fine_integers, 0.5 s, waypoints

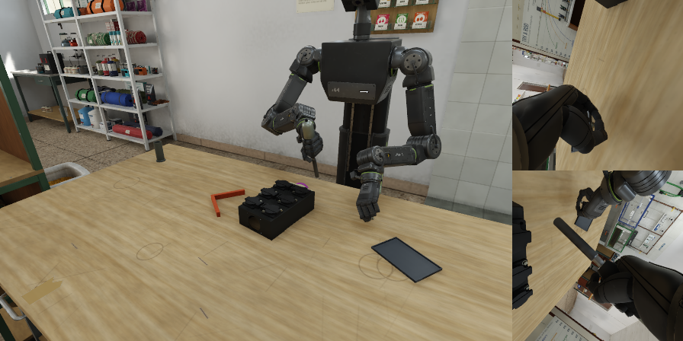R 570 27 217, 93 -3 -37, -1 99 -12, 0, tips 30 54 86, 17 31 58, 5 26 62, -7 23 59, -18 23 58. L 508 233 25, 8 42 -90, -99 13 -3, 0, tips 15 -33 90, 16 -45 92, 5 -37 57, -8 -35 51, -18 -34 46. Base. Camera 1338 426 577, -72 -55 -42, -59 81 -5
57041,2729,21728,-884,19538,-1089,0,2950,5358,8588,1661,3054,5821,460,2635,6194,-697,2313,5895,-1768,2302,5793,50757,23252,2550,-18284,20688,3816,0,1506,-3303,9027,1596,-4452,9191,543,-3703,5692,-802,-3494,5060,-1756,-3396,4587,0,0,0

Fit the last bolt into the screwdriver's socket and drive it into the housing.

55000,7584,20734,-2336,21522,785,0,2879,5520,8531,1675,3744,4663,365,3935,4895,-826,3794,4572,-1869,3427,3629,46786,17911,2307,-10484,22566,3247,0,1497,-3582,8906,1657,-4168,9012,542,-3715,5699,-804,-3492,5055,-1733,-3398,4600,1,7,0
